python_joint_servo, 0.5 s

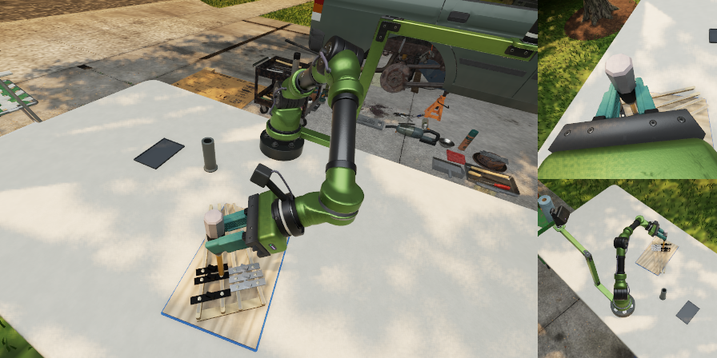R joints -46 48 -25 71 -68 84 -96, 542 111 187, 41 -76 -51, -88 -47 0, 29. Camera 721 275 562, -66 -29 -69, -47 88 8
arm.servo_j([-0.796, 0.838, -0.431, 1.242, -1.196, 1.462, -1.674])
arm.gripper.move(0.029)

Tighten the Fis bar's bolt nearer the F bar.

arm.servo_j([-0.793, 0.851, -0.428, 1.244, -1.194, 1.452, -1.657])
arm.gripper.move(0.000)
